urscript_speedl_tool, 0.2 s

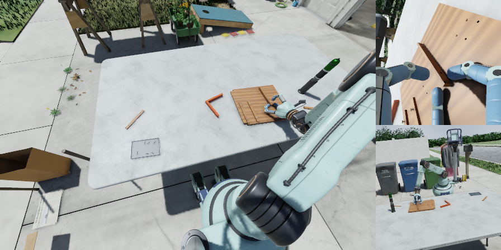R 514 616 486, -14 47 87, 7 88 -46, 31, tips 0 -23 132, 21 11 132, -21 11 132. Base. Head -14 62. Camera 650, 0 88 47, 100 0 0

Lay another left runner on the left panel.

speedl(in_tool([0.000, -0.007, -0.008, 0.00, 0.00, 0.00]), a=5)
rq_move(188)
set_thumb([0.000, 0.000, 0.000])
set_index([-0.001, 0.005, 0.001])
set_middle([0.000, 0.000, 0.000])
set_base([0.000, 0.000, 0.00])
set_head([0.00, 0.00])
